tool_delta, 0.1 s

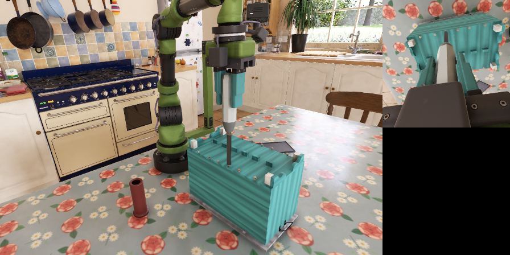R 78 144 493, 1 100 -1, -67 2 74, 32. Camera 500, -2 39 92, 100 5 0

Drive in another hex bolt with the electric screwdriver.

R500500508499500500469
